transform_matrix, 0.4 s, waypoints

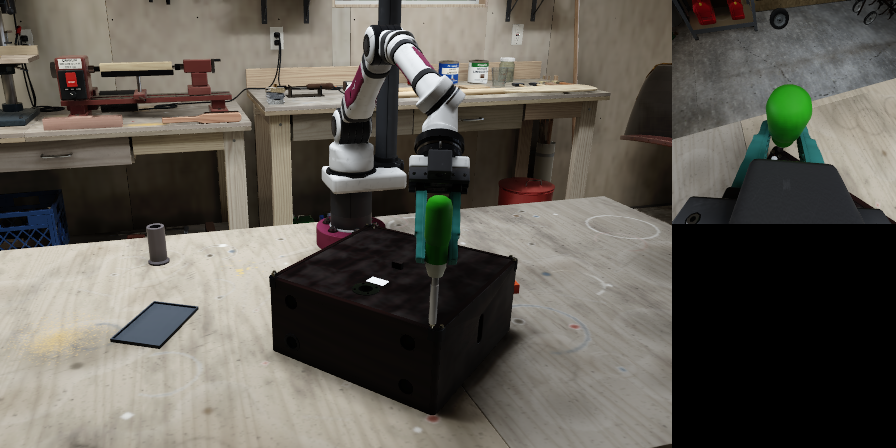R 666 -78 249, 65 -27 -71, -38 -92 0, 29. Camera 1333 -389 553, -91 24 -34, 26 97 0
matrix: 0.655 -0.383 0.651 0.666 -0.273 -0.924 -0.269 -0.078 0.704 -0.002 -0.710 0.249; gripper: 0.029

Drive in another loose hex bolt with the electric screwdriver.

matrix: 0.658 -0.383 0.648 0.667 -0.274 -0.924 -0.268 -0.078 0.701 -0.001 -0.713 0.244; gripper: 0.000
